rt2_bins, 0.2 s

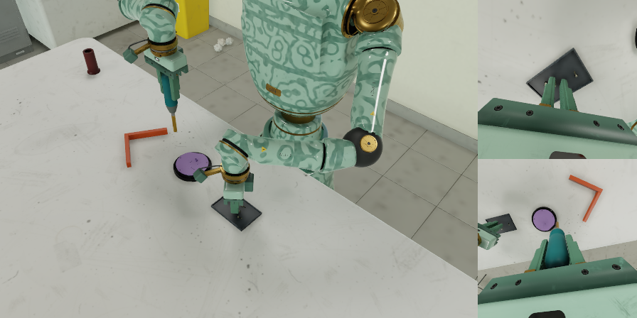R 480 -82 1002, 0 0 -100, 0 -100 0, 33. L 509 179 786, -1 -1 -100, -76 -64 1, 11. Camera 989 649 1630, -51 -49 -71, -69 72 0

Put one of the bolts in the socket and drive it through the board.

0 128 128 128 128 128 128 202 129 128 124 128 128 131 229
